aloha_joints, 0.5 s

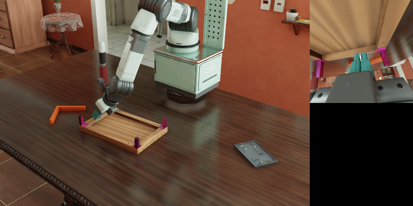R joints -21 64 -17 101 -52 32 -35, 485 -110 51, 8 -64 -77, 100 10 2, 6. Camera 1365 983 815, -67 -58 -46, -65 76 0
[-0.359, 1.108, -0.297, 1.761, -0.903, 0.553, -0.606, 0.07]

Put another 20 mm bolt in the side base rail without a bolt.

[-0.360, 1.116, -0.319, 1.768, -0.924, 0.522, -0.591, 0.04]
